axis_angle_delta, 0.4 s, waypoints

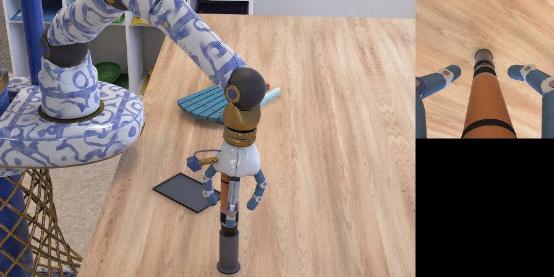R 468 -388 144, -7 -1 -100, 1 100 -1, 69, tips 0 -43 147, 37 21 146, -36 21 146. Base. Camera 501 -1493 903, -6 87 -48, 100 7 0

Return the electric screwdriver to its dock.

position: 0.0 -0.1 0.7; rotation: -0.74 0.67 0.09 0.1; gripper: 7.6; thumb: 0.0 -0.3 0.0; index: 0.3 0.2 0.0; middle: -0.3 0.2 0.0
base: 0.0 0.0 0.0
